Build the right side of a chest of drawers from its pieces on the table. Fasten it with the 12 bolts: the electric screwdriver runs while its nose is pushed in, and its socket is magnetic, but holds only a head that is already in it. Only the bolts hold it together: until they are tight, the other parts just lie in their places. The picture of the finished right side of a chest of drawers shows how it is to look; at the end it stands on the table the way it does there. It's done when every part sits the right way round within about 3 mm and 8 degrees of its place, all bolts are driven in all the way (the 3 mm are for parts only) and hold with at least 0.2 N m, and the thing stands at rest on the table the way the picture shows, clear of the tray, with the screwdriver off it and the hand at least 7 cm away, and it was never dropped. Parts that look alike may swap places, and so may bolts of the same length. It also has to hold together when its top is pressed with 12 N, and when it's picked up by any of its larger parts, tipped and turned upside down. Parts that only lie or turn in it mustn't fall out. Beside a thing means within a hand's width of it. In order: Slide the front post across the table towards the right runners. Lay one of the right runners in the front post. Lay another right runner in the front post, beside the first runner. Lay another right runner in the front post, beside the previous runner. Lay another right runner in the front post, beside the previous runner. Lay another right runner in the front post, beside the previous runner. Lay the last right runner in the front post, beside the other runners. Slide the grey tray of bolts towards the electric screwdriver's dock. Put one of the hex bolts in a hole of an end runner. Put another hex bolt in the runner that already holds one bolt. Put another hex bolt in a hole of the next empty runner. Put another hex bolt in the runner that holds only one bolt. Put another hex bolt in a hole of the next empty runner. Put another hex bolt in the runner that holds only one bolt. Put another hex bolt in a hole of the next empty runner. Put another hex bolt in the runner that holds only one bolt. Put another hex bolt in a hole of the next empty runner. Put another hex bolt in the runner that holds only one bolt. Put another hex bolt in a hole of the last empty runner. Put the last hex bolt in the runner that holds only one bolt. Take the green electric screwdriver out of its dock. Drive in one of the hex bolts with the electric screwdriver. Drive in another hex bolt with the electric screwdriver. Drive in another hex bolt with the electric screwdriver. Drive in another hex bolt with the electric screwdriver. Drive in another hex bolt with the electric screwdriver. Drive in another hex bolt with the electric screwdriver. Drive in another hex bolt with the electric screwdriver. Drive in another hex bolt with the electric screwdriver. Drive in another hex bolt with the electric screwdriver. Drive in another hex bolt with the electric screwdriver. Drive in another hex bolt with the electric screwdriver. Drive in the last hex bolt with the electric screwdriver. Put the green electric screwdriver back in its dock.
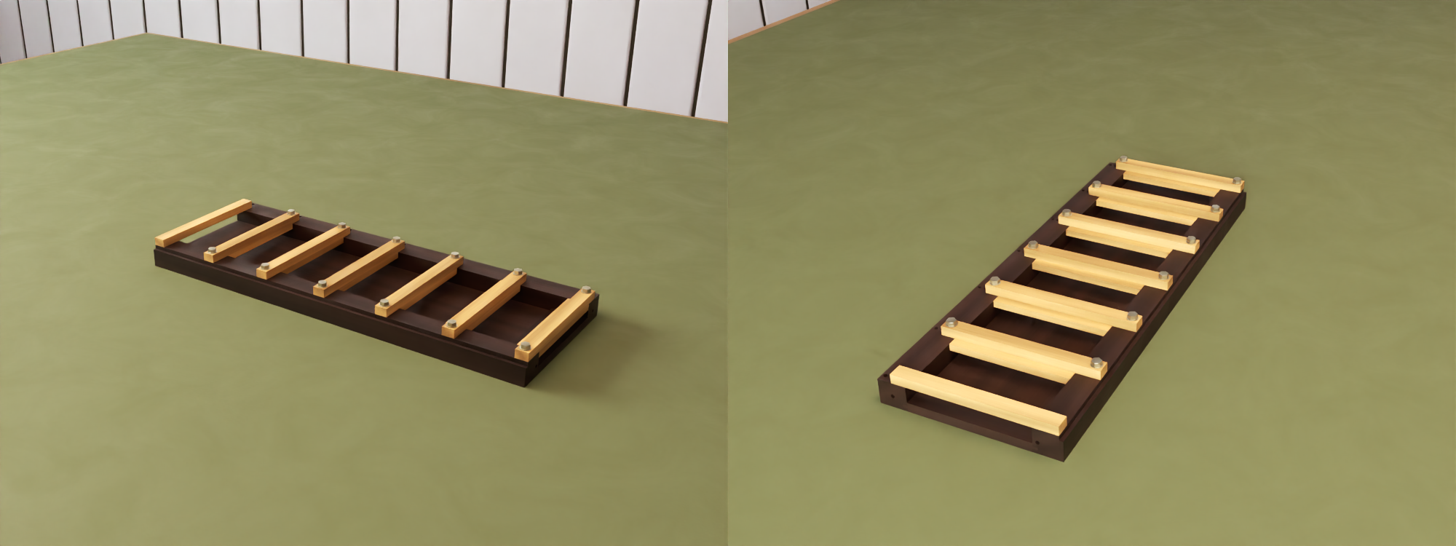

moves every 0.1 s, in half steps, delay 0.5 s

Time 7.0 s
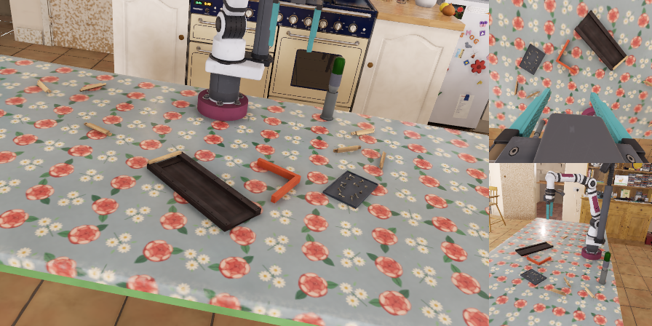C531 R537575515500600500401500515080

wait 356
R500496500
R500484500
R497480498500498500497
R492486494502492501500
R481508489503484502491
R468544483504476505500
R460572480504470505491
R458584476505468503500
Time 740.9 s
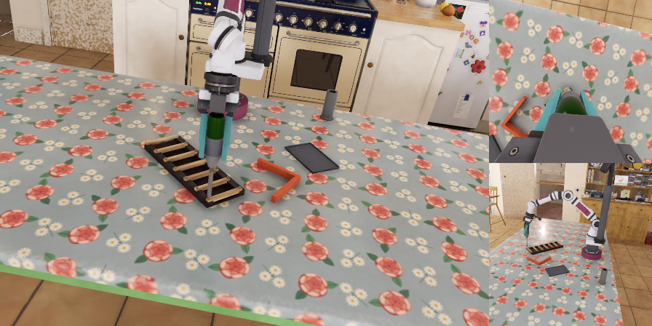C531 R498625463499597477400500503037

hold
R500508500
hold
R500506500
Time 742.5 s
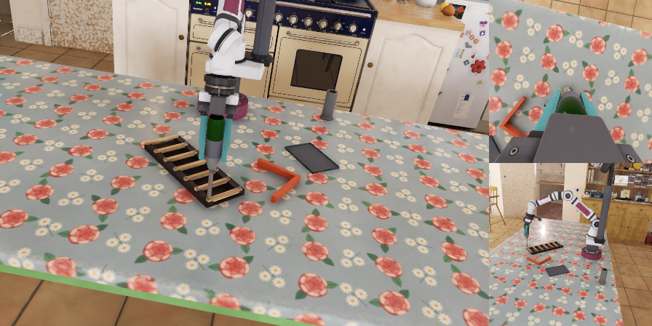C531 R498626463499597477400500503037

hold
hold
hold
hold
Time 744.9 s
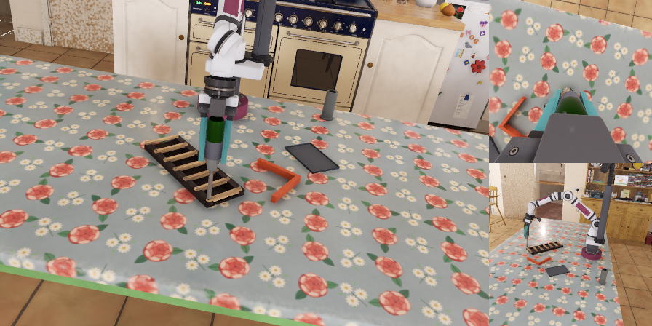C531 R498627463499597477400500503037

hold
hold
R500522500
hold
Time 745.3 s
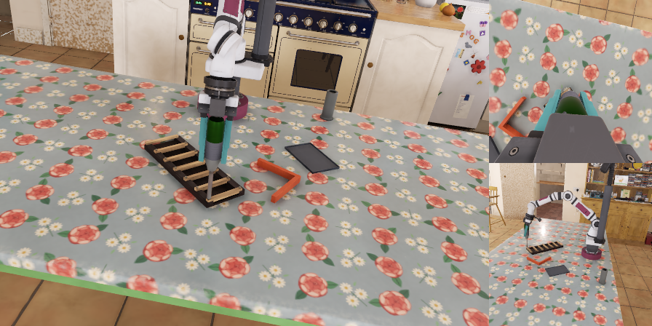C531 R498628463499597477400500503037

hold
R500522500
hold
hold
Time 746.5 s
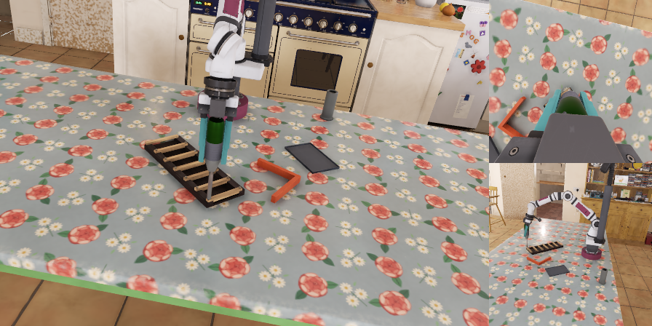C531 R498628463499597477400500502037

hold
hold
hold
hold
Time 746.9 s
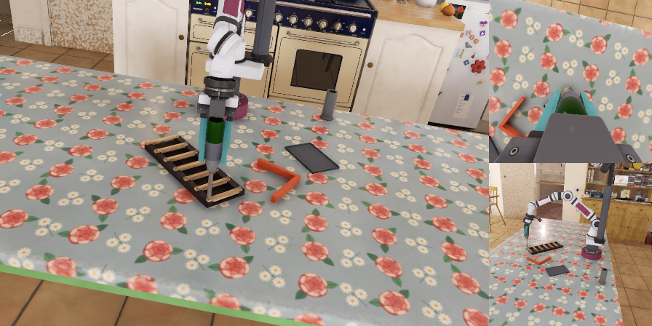C531 R498628463499597477400500503037

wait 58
R499518502
R499512502
R499504502
R501496503499500502500
R508494506498500506500
R516498508497500512500
R519498511494500513500
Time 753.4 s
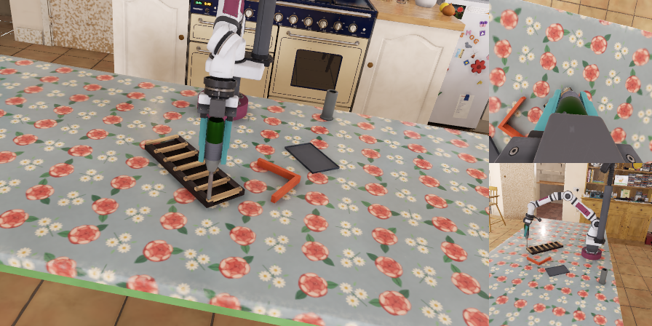C531 R498628463499597477400500503037

R519498511494500513500
R519500511495500514500
R518500510494500515500
R518502510493500514500
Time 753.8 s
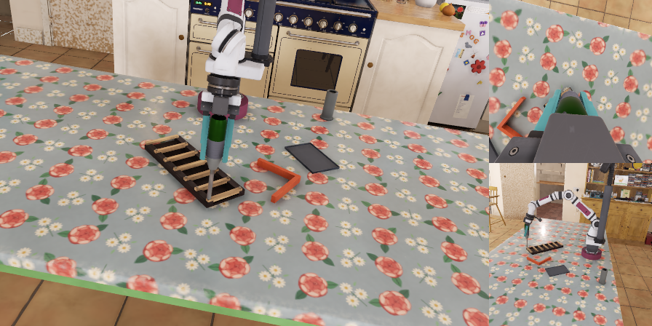C531 R499627464494596474400494503037

R518502510494500515500
R519504511494500515500
R518504510493500514500
R518504510493500514500
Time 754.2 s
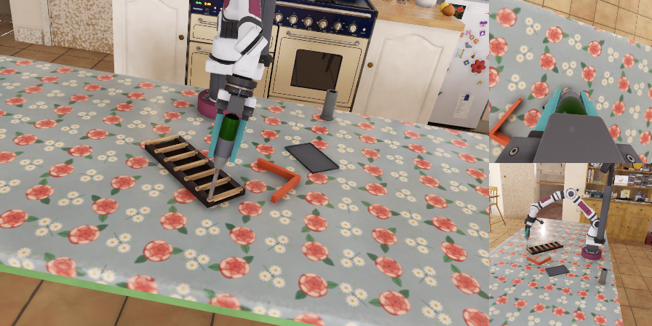C531 R503627466482593468402482504037

R515504510494500515500
R512498508495500511500
R508490506496500509500
R505478503
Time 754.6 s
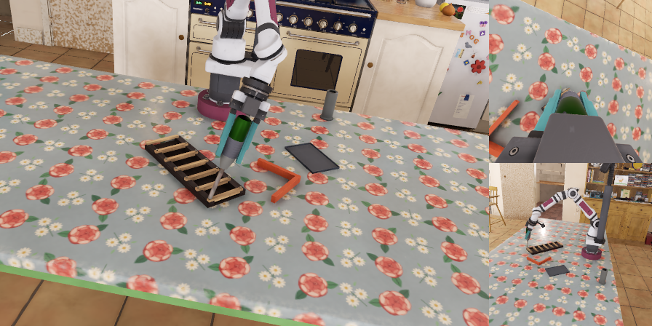C531 R507628467469587461405469505037

R508464503499502502500
R529466507498506496500
R558476515496510492500
R577482521492512490500
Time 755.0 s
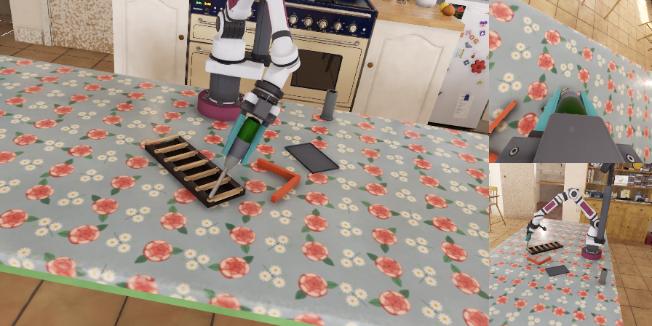C531 R510627469461582457409460507037

R586486527492514487500
R585486531495514487500
R583486535496514485500
R581488538494516484500
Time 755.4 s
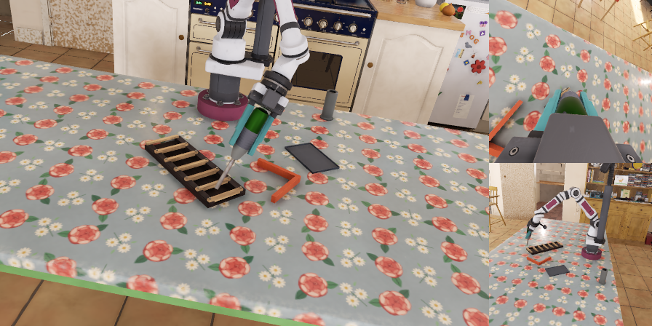C531 R516621471461581457408462512037

R580488540495516487500
R580488542495516487500
R579492547496516485500
R579490551498518484500
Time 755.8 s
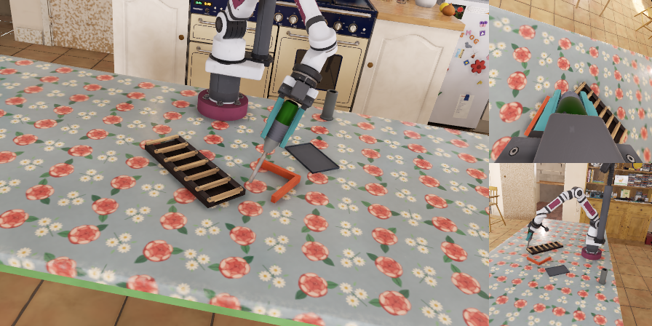C531 R535618478464583457407472524037

R577488554498518484500
R570488557497518486500
R564488563497518486500
R562488566500518486500
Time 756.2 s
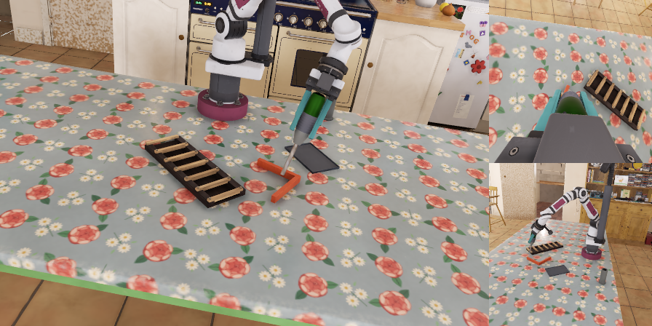C531 R552616487467584457408483536037

R561488570502520487500
R560490572502520487500
R555490571501520488500
R550490575501522488500
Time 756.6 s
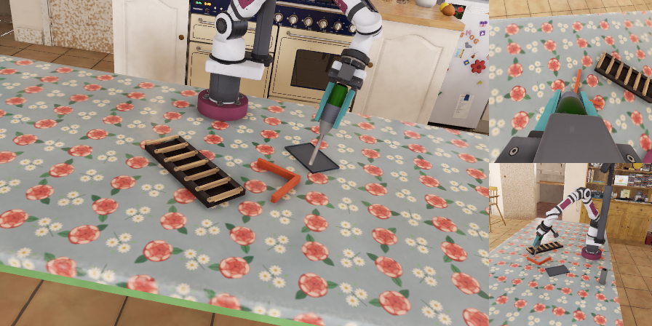C531 R568613500471587460413494549037

R550490580502522487500
R546488582503522488500
R543488587504522491500
R538490586504522491500
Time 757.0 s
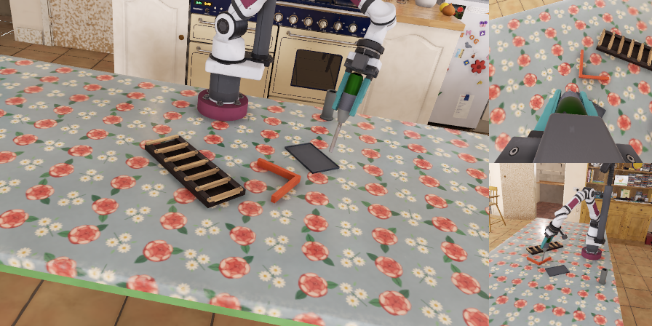C531 R580611516473589464421501562037

R534490586506524492500
R529490590504524493500
R526490590504524493500
R522488592506526495500
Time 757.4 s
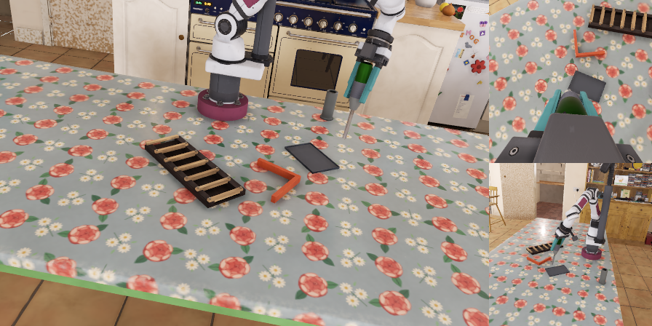C531 R590609534475592469433507574037

R516486593507526497500
R512488596506526499500
R510490596506528499500
R504490594507528500500
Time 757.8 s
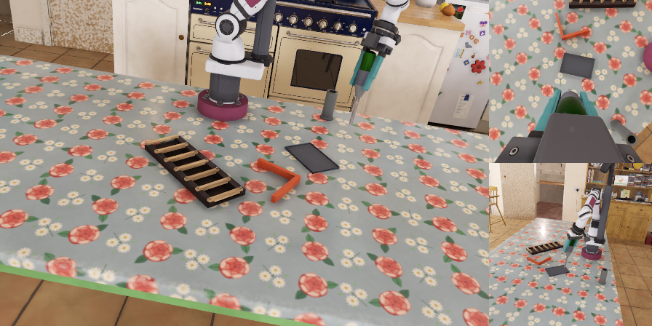C531 R597607554476594476448508585037

R500490592506528502500
R496488594505528503500
R491486595505530506500
R488488593504530508500
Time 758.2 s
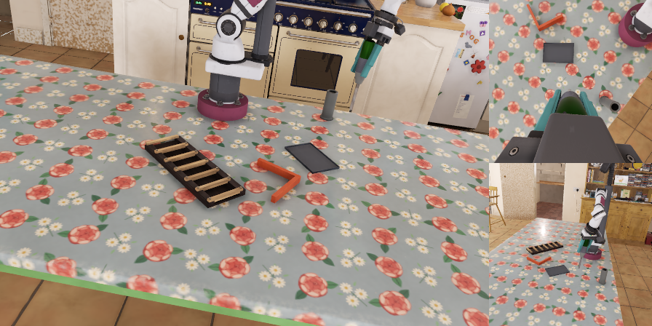C531 R600604575473595484466506594037

R488492589503528509500
R492502562503520507500
R494514530502512504500
R498514511
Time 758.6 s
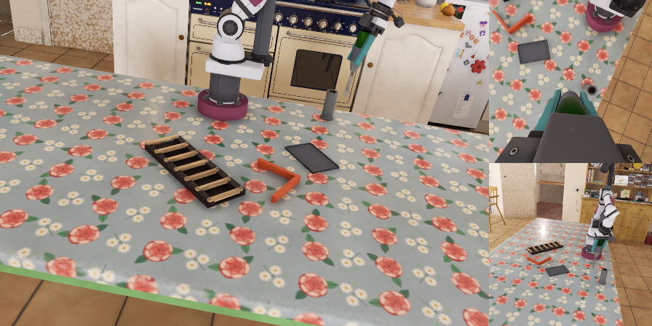C531 R599602595469595494487502599037

hold
R500498500
hold
R500498500
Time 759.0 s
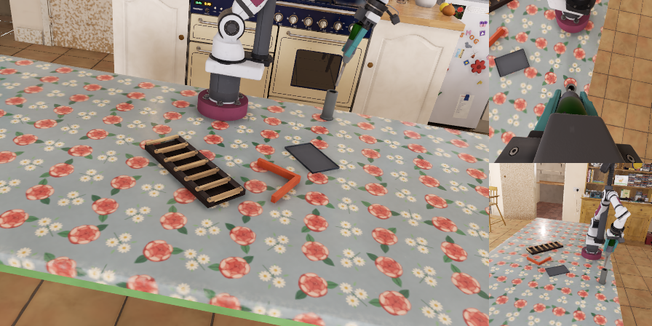C531 R597603609464593500502501600037

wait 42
R497504501
R496514499499500497500
R493528500501500496500
R490538500500500493500
R487546501500500493500
R488552499500500493500
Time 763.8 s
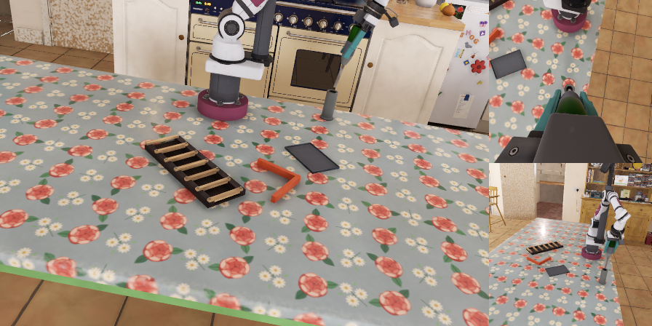C531 R597604610464593501502500600037

R490552500498500492500
R491548499500500490500
R493542500501500491500
R496534499500500493500
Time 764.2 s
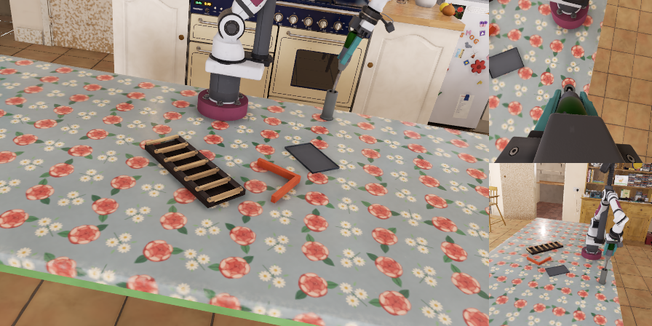C531 R595611610467595500502500600037

R497526501499500494500
R497520501501500496500
R500516500
R500512500
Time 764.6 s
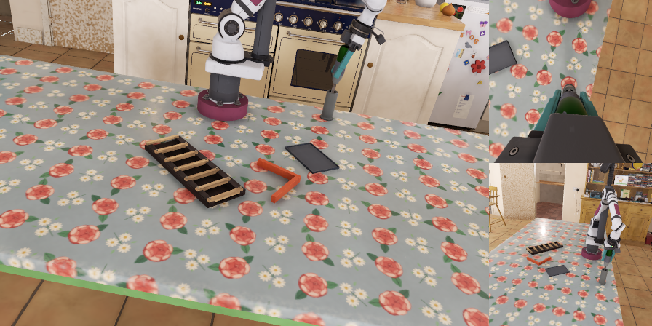C531 R592623610473596500502500600037

R500506500
R499500502500500500500
hold
hold
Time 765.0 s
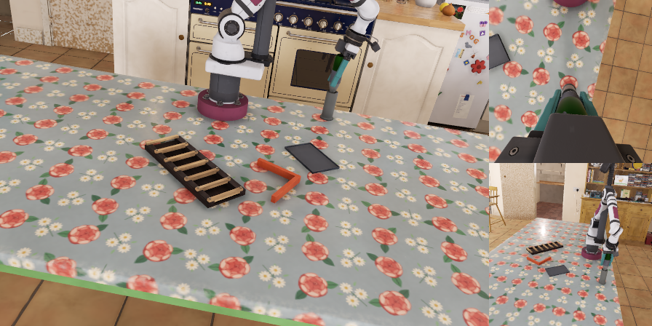C531 R592630610477597501502500600037

hold
R497502501500500500517
hold
hold
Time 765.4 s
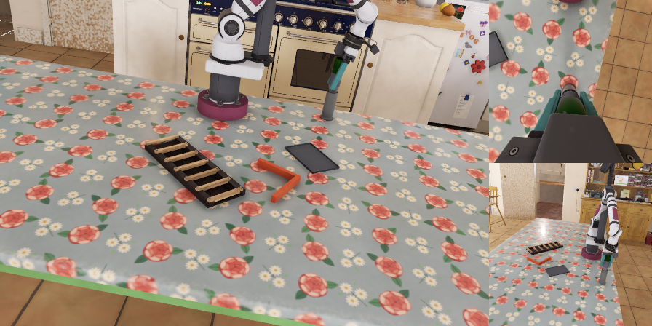C531 R592631610478597500502500600037

hold
R500498500502500501503
R504494501
R508488498500500500507
R516478498
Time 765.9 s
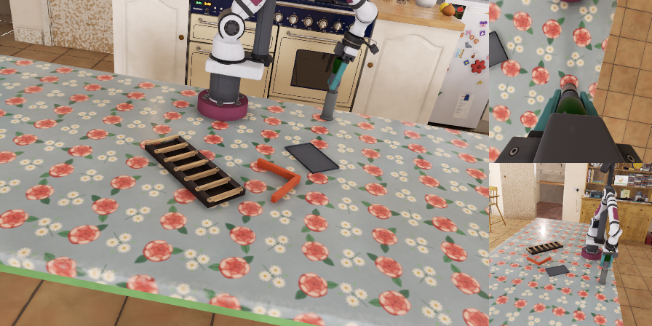C531 R592631610478598500502500600051

R523468499500500500506
R530458499
R534450499500500500504
R539446500
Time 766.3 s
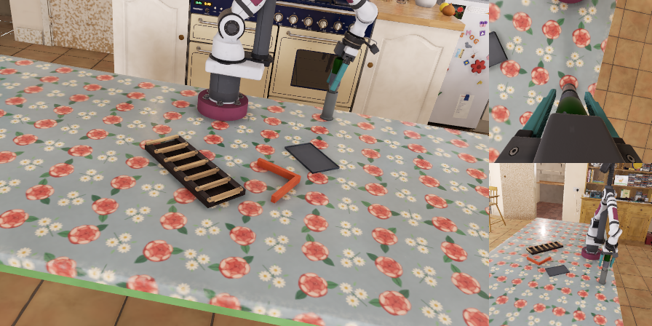C531 R592630610477597501502500600063

R543444500500500500504
R542446499
R539448500
R529462500
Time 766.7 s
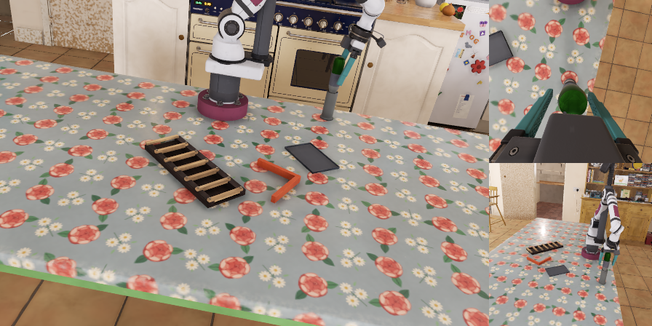C531 R598622609478597501502500600074

R520478499
R510490500
hold
R500500500
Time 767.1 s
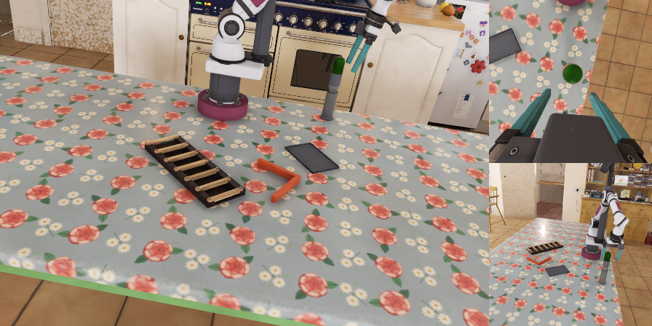C531 R607610609477597500502500600078

hold
hold
hold
hold
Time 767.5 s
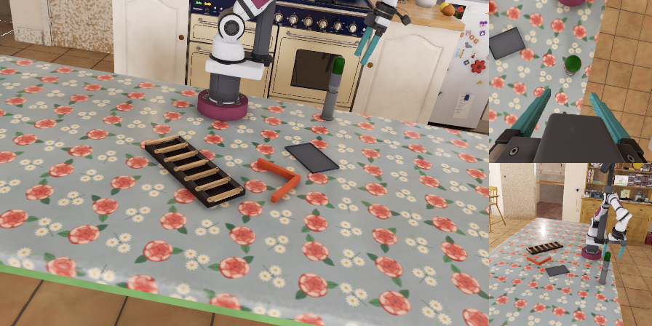C531 R610605609477597500502500600078

hold
hold
hold
hold
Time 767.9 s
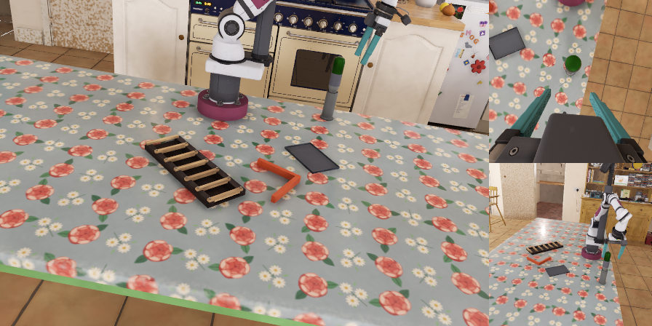C531 R610605609478597500502500600078

hold
hold
hold
hold
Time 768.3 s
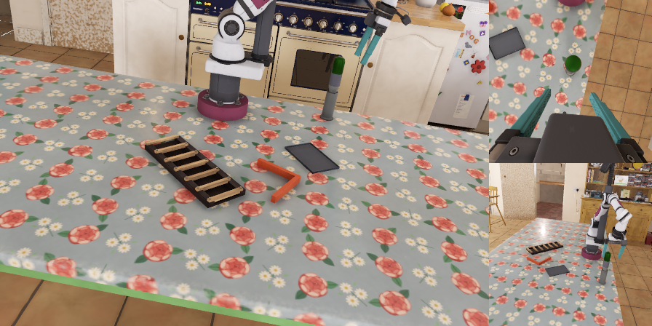C531 R610605609478597500502500600078

done
